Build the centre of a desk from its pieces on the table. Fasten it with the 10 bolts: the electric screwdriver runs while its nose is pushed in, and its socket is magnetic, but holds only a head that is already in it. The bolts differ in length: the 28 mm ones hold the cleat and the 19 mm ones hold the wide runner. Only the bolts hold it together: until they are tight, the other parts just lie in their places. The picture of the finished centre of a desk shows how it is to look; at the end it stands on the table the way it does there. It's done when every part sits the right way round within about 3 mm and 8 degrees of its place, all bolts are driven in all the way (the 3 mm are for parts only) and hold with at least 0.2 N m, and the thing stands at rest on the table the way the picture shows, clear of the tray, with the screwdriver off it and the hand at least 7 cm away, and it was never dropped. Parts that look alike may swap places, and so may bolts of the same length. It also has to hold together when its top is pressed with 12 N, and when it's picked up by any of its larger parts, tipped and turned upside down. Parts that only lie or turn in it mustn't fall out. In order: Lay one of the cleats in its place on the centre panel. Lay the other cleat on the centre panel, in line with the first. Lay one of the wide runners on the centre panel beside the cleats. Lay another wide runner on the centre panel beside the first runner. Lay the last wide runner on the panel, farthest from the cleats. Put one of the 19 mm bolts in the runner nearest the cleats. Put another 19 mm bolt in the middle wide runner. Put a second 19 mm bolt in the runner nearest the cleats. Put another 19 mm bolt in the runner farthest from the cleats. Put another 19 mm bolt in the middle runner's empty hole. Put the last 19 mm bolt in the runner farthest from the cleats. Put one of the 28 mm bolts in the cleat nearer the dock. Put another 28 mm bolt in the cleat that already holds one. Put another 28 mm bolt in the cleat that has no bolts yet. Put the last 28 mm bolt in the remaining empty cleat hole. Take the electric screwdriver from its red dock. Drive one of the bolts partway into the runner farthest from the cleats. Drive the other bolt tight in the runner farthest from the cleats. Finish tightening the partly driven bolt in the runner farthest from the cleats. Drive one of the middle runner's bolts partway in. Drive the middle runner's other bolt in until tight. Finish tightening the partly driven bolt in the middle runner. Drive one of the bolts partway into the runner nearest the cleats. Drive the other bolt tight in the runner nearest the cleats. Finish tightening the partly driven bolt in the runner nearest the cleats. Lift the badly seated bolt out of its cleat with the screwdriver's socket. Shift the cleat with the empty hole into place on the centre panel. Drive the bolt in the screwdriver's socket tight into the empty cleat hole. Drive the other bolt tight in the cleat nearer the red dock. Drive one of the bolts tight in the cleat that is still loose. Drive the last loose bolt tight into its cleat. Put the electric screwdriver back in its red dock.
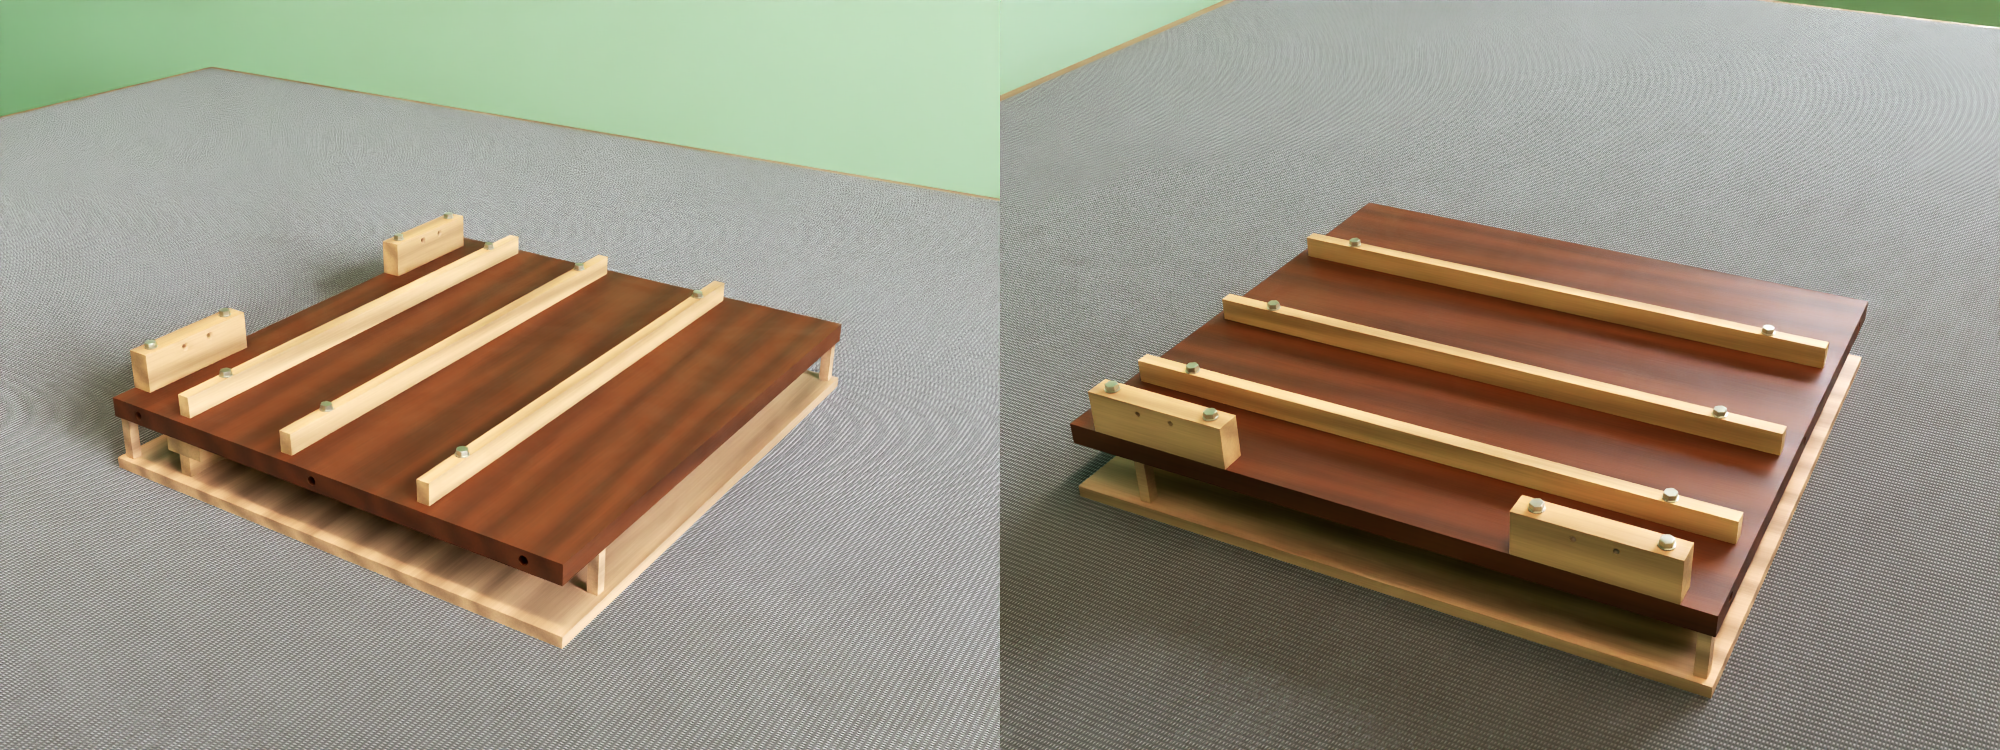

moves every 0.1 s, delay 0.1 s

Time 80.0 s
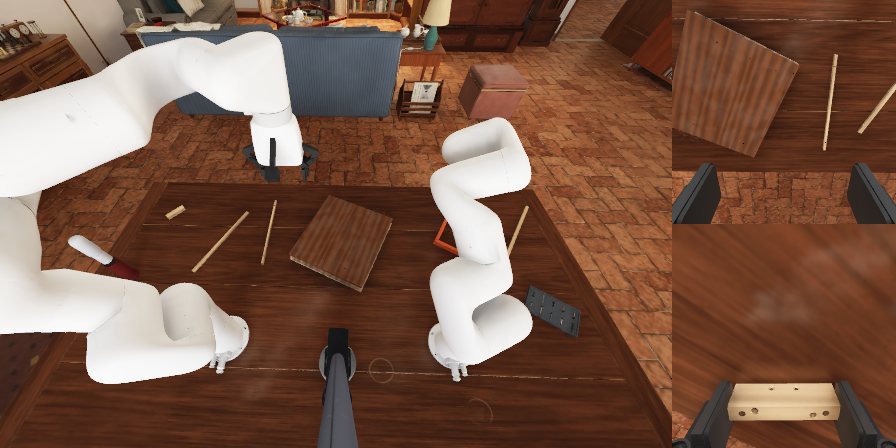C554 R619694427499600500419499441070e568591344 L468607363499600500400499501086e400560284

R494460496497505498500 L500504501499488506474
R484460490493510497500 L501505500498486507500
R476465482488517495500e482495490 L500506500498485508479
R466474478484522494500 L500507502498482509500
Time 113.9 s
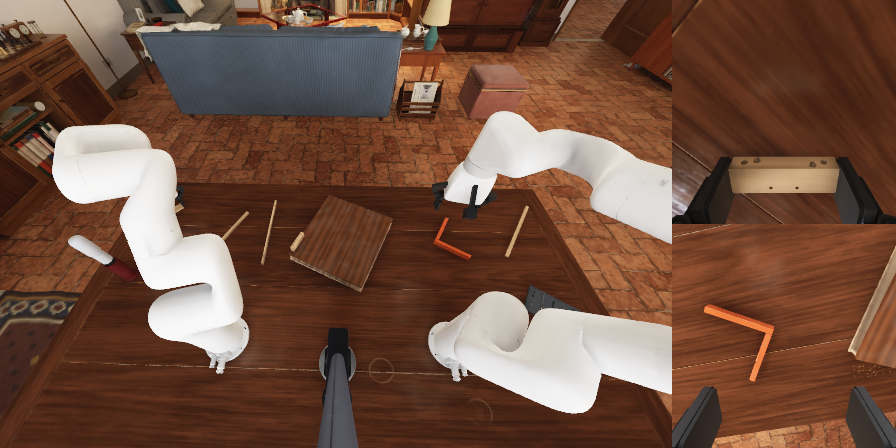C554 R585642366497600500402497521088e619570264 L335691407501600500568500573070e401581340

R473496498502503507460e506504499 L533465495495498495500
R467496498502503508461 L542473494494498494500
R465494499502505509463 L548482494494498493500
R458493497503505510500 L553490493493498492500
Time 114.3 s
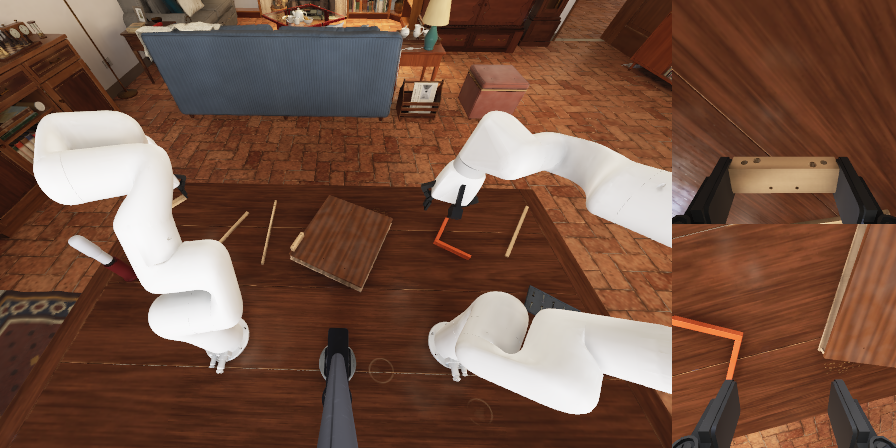C554 R573640365487599504404487526061e620571264 L348676405506600495566500575070e407573332

R455490496504506512481e509506499 L551492492493497492500
R449489496505506513500 L553491491493497492500
R447490497505506514500 L554490490494497492500
R448491497505505513500 L555488490494498492500
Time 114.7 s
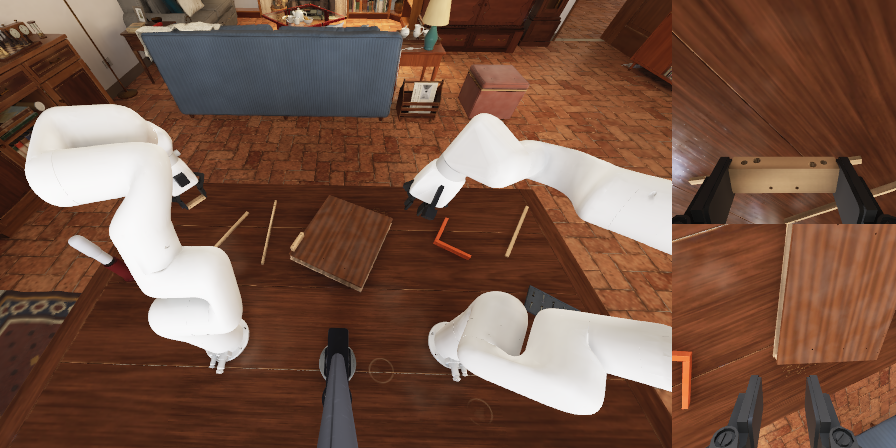C554 R553636364472595511410470533033e622572264 L371672401518597486563500578070e411569327

R450490497505506513500e504500506 L556487490494498492500
R453491500505505512500 L553488491494498492500
R455492502505504510500 L552488491494497491500
R461495504503503507500 L552489492494497491500
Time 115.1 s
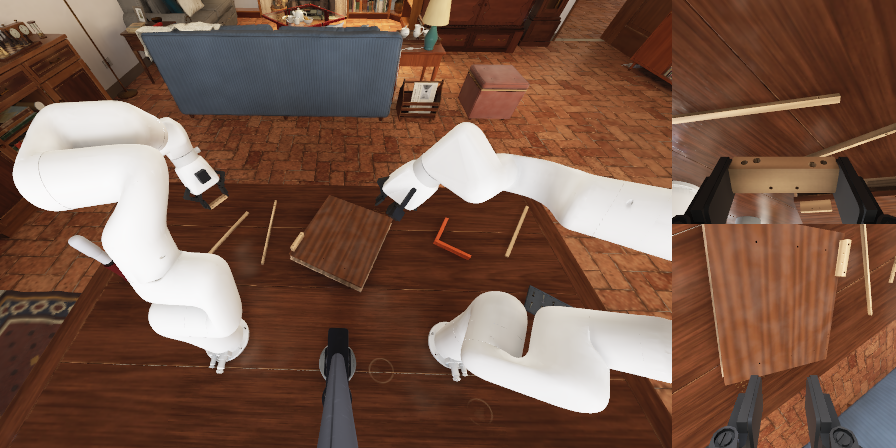C554 R531632363457588520420452537033e622571267 L394667397529593479560500580070e415565321

R467497508502502505500 L554488493494498492500
R477498508 L552488492494498492500
R485500505501501501500 L551487492495497492500
R493499504 L549489492495497491500
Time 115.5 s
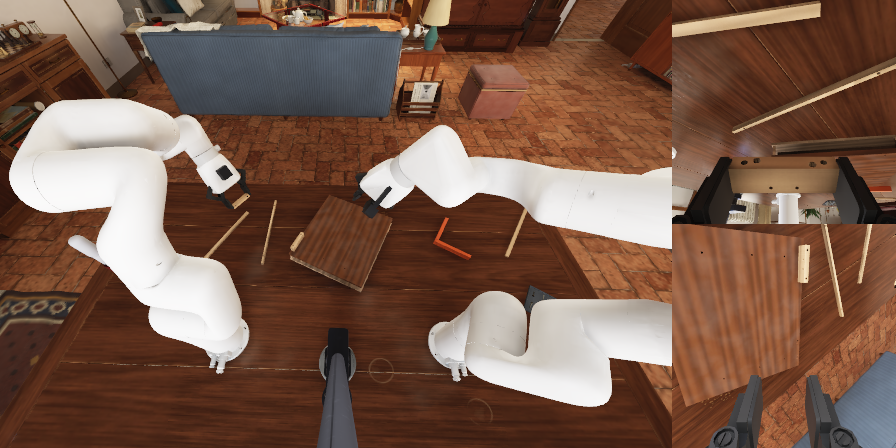C554 R517631365452584523424446538033e616566273 L417662393541587472557500582070e417564317

L551489492495497491500
L551488491494497491500
L550486491495497492500
L551488490495498492500
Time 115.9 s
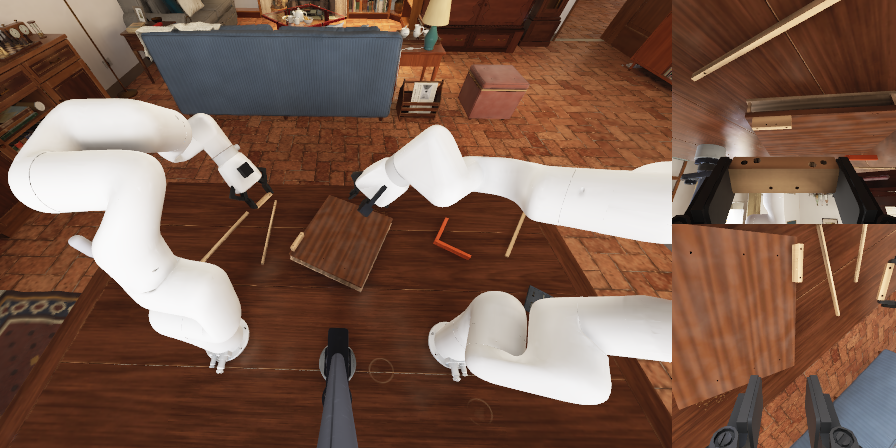C554 R515630366451584524425446538033e615565274 L439656390553579468553500585070e419562314

L553488491496498491500
L553488490495497491500
L551488490495497491500
L551489489496497491500
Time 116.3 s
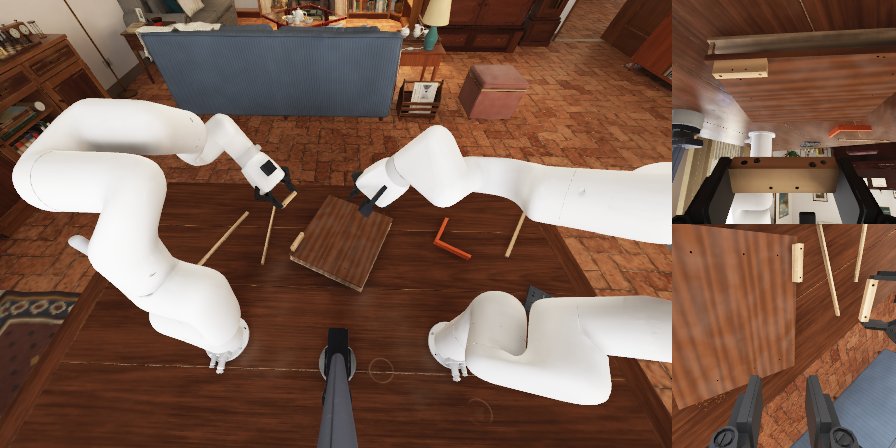C554 R515630366451584525425445538033e615565274 L462651385563569464549500587070e421562312

L548491489497497492500
L546491489497497493500
L542492488497498495500
L538493488498498496500
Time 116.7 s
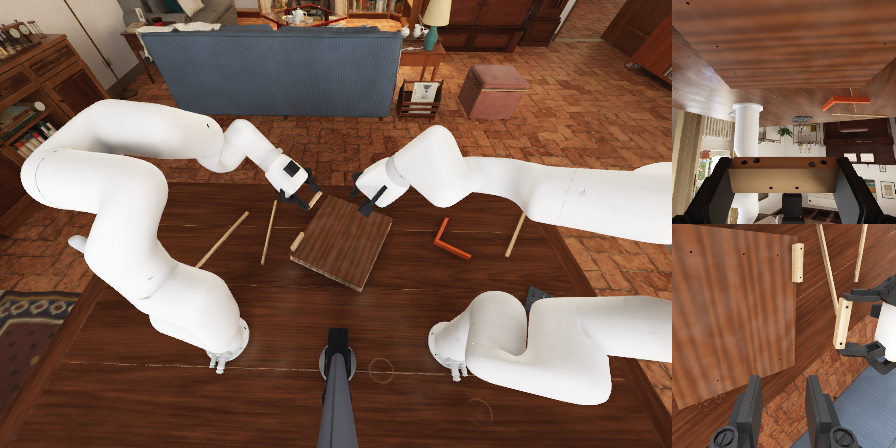C554 R515630366451584525425445538033e615565274 L483647380572559463546500589070e424561310

L536497487499499497500
L531500487
L527500488500499499500
L520500490
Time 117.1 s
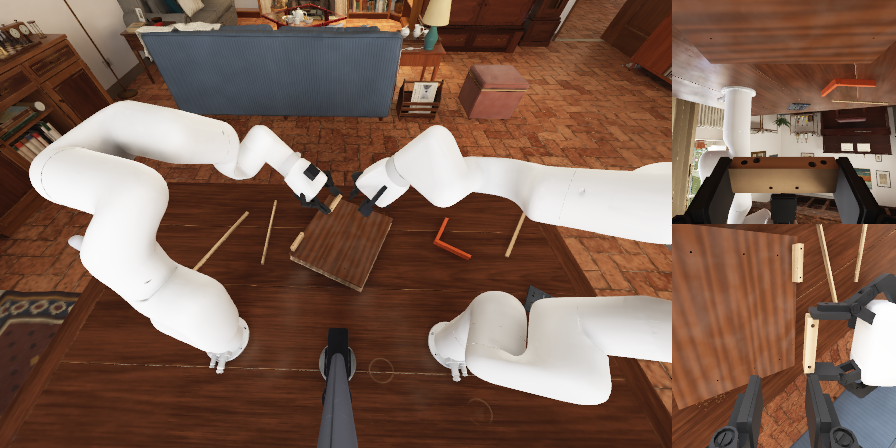C554 R515630366451584525425445538033e615565274 L499645375574555462545500589070e425561308

L513499493
L507499497
L503500498
hold
